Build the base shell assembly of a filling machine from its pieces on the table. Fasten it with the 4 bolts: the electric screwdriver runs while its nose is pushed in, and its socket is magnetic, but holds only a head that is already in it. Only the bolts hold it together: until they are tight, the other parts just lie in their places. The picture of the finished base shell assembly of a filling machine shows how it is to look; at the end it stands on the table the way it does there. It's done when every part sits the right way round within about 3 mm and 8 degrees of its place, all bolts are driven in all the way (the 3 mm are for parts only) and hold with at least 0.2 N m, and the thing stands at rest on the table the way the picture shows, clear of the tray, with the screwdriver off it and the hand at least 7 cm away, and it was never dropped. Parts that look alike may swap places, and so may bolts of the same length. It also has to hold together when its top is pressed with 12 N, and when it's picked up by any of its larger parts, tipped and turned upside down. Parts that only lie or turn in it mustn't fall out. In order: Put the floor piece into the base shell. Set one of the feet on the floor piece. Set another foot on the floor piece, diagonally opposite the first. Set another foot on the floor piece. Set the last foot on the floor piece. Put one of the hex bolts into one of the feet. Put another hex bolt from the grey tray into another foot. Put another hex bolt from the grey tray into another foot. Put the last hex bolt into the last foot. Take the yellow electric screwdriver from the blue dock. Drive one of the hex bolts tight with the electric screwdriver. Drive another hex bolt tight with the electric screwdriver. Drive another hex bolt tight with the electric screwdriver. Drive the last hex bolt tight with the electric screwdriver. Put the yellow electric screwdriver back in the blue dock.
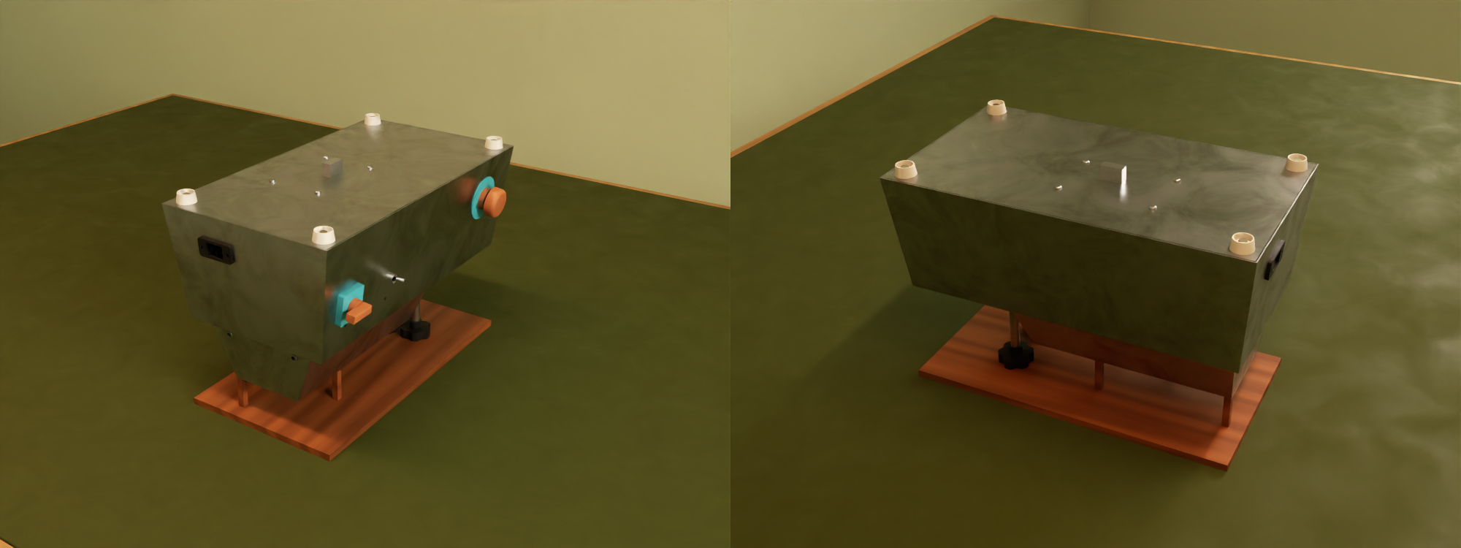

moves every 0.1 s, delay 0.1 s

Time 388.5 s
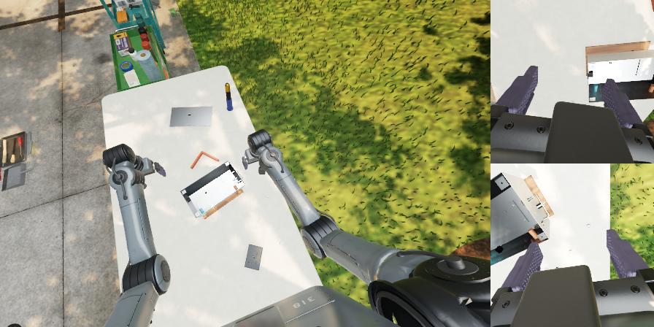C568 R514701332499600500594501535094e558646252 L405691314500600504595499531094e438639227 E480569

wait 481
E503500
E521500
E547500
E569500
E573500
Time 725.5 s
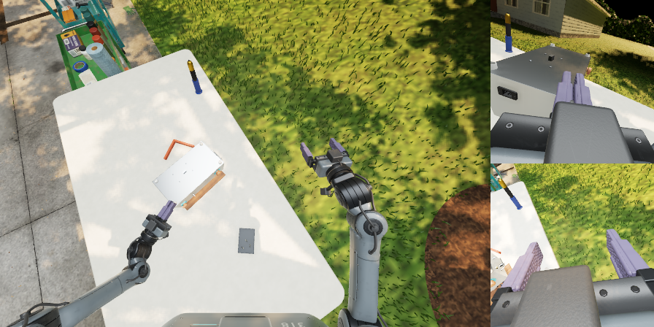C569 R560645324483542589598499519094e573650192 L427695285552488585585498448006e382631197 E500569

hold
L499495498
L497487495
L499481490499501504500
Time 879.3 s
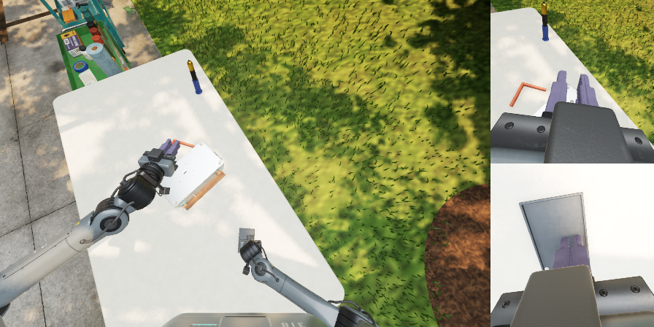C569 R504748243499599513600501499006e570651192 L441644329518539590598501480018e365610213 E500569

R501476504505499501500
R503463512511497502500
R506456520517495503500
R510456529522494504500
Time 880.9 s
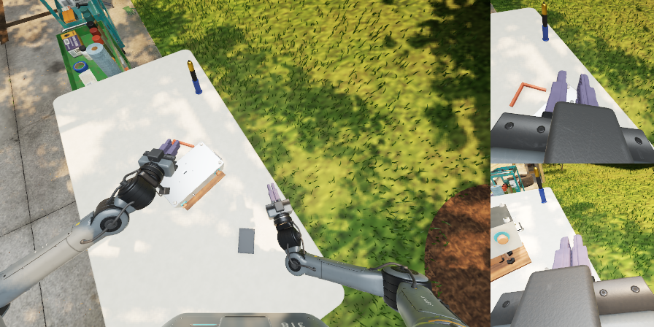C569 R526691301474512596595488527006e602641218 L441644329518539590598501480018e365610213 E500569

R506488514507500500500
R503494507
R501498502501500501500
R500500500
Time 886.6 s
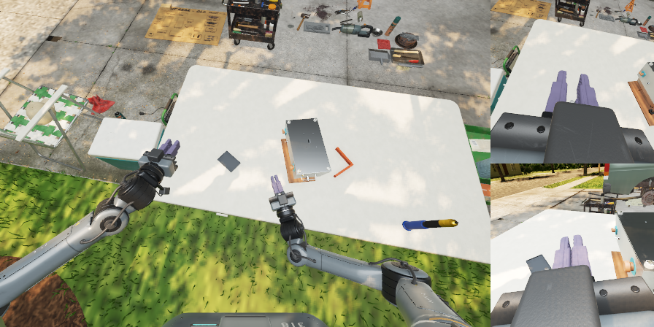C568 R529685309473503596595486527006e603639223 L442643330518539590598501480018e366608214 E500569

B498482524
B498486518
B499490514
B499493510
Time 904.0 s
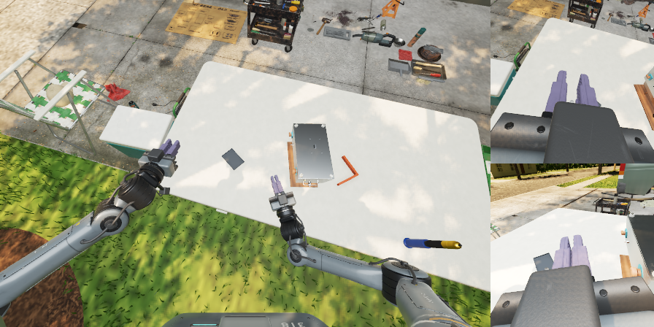C569 R527686305474503596595486527006e601640219 L440643327518539590598501480018e364609212 E500569

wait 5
R501500500
R507500501
R516500502
R528498503
R538496504
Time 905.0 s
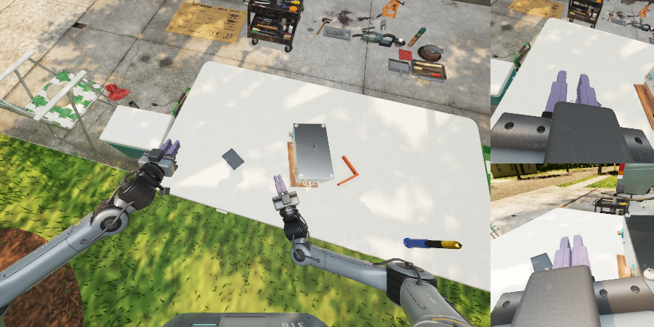C569 R532686306474503596595486526006e603638218 L440643327518539590598501480018e364609212 E500569

R544493505
R546491505500501500500e529478500
R548490505
R548490504
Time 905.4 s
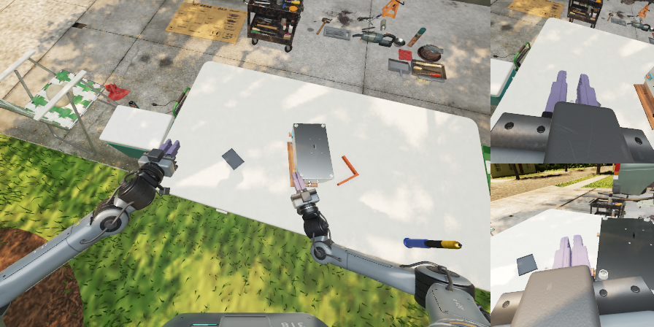C569 R552682308474503597596486526006e615630217 L440643327518539590598501480018e364609212 E500569

R548492503
R549494503
R549496504500501500500
R549499505e513483499
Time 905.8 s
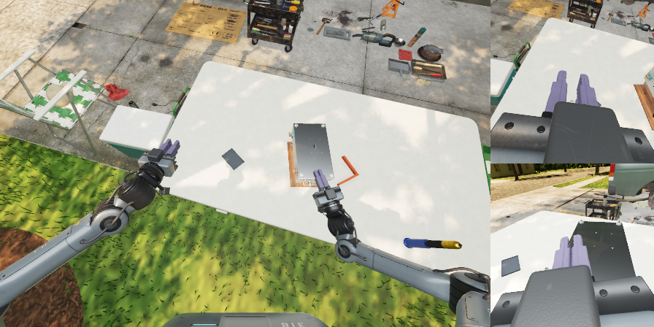C569 R573679309475503597596486525006e626620215 L440643327518539590598501480018e364609212 E500569

R546505506
R541511506
R528521503500501500500
R515528500
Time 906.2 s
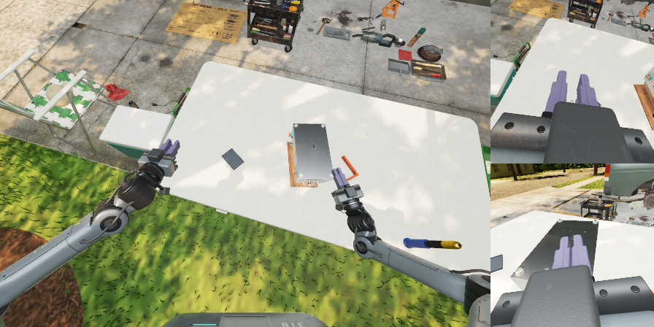C569 R592682312475503597596486525006e630615215 L440643327518539590598501480018e364609212 E500569

R505526500
R501519500
R500510500
R500504500
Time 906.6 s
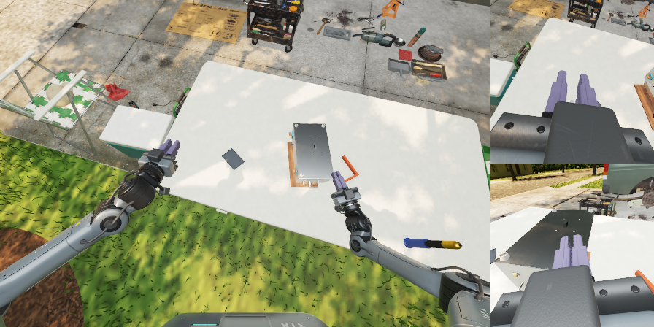C569 R595692312476502597596486524006e623623215 L440643327518539590598501480018e364609212 E500569

hold
hold
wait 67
R500501500
R500504499
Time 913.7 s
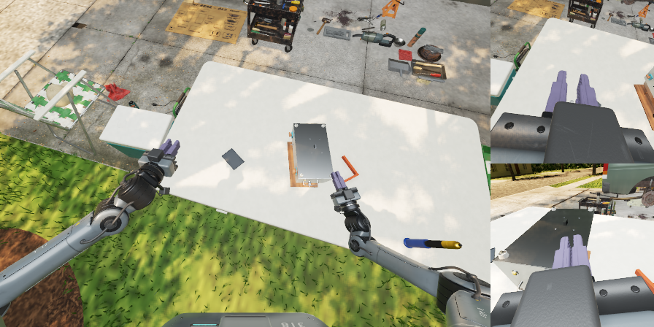C569 R595692312476503597596486524006e623623215 L440643327518539590598501480018e364609212 E500569

R500506499
R500506500
R500504500
R500503499
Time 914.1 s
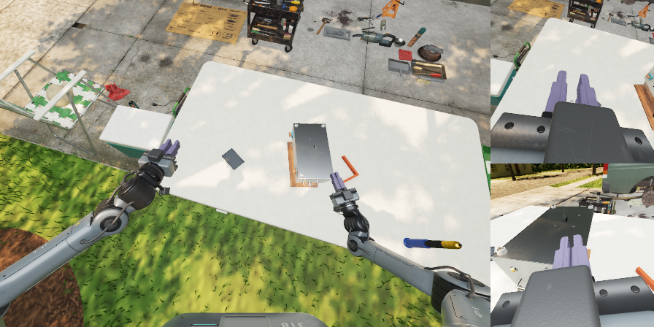C569 R595695312476502597596486524006e621625215 L440643327518539590598501480018e364609212 E500569

R501502498
R501501498
R500501498
R499501500
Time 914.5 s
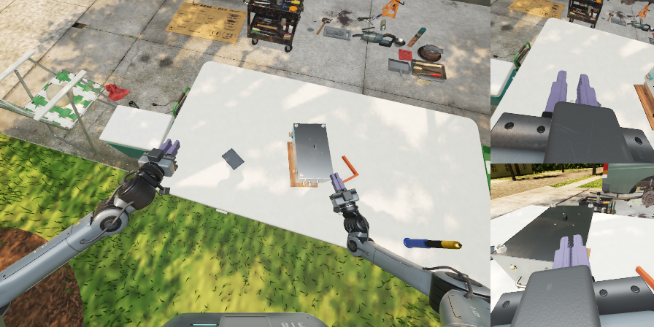C569 R595695311476502597596486524006e620626215 L440643327518539590598501480018e364609212 E500569

R499500501
R499499503
R500499502
R501500500
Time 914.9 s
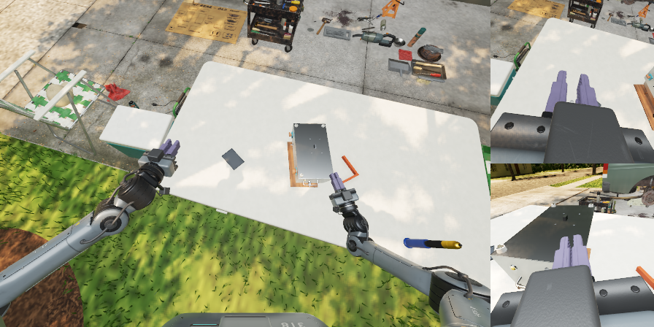C569 R594695312476503597596486524006e620626215 L440643327518539590598501480018e364609212 E500569

R501501497
R501501497
hold
R500502500
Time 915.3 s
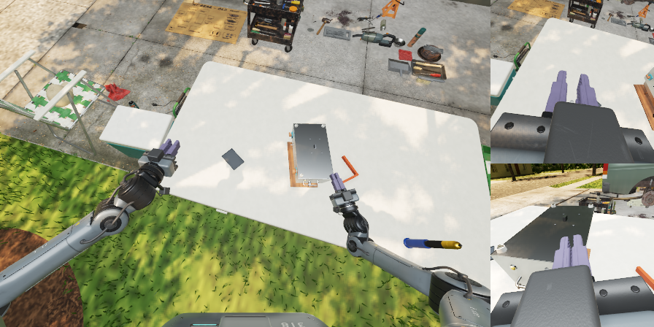C569 R595695311476502597596486524006e620626214 L440643327518539590598501480018e364609212 E500569

hold
hold
hold
hold
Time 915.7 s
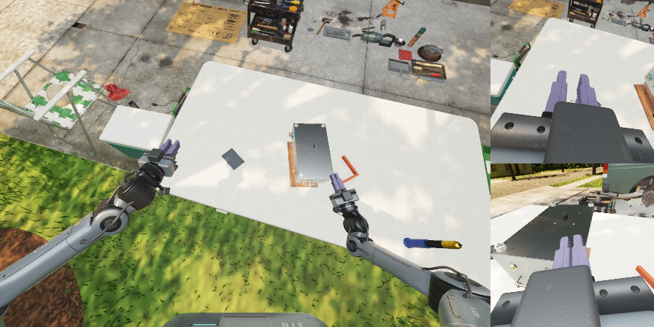C569 R595696311476503597596486524006e620626215 L440643327518539590598501480018e364609212 E500569

R500500500
hold
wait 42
R500501500
hold
